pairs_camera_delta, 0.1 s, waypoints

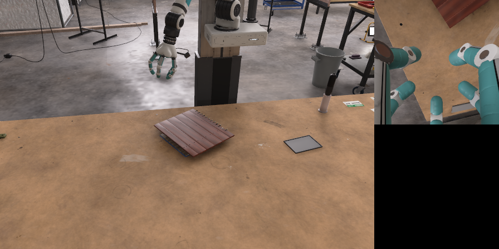R -124 -244 1422, -26 90 36, -74 5 -67, 66, tips 0 -44 146, 37 -12 145, 23 32 146, -23 31 146, -37 -12 146. Base. Camera 864, 0 -83 -56

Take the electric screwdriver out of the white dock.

position x=+54 y=-2 z=+5 rotation rx=+1.1 ry=+0.7 rz=-0.9 grip=+3 thumb thumb_x=+0 thumb_y=+0 thumb_z=+0 index index_x=+5 index_y=-1 index_z=+1 middle middle_x=+2 middle_y=+3 middle_z=+1 ring ring_x=-3 ring_y=+3 ring_z=+1 little little_x=-4 little_y=-2 little_z=+1 | base forward=+0 left=-1 turn_left=+0.0
